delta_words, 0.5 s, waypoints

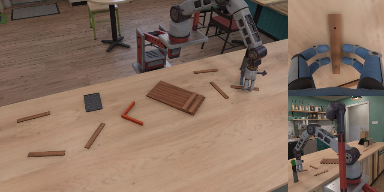R 635 924 1134, 0 100 0, -15 0 -99, 31, tips 18 -24 131, 18 23 130, -18 24 130, -18 -24 130. Base. Camera 928, 0 66 75, 100 0 0

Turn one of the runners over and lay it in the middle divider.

R down 4 tipaway 0 open 1t500500500i500500500m500500500r500500500 B500501500
